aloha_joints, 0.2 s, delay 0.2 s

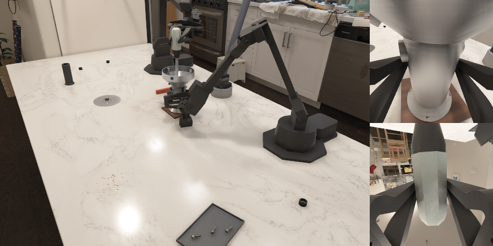R joints 86 7 97 -85 53 -81, 261 16 297, 84 50 -23, -51 86 0, 34. L joints 42 29 118 106 71 -148, 262 36 84, -32 -94 -13, -95 32 -1, 61. Camera 831 974 565, -47 -73 -49, -84 54 0
[0.738, 0.503, 2.060, 1.848, 1.239, -2.590, 0.93, 1.493, 0.124, 1.702, -1.475, 0.930, -1.421, 0.52]

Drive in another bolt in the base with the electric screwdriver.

[0.738, 0.503, 2.060, 1.848, 1.239, -2.590, 0.87, 1.494, 0.120, 1.672, -1.447, 0.936, -1.466, 0.45]
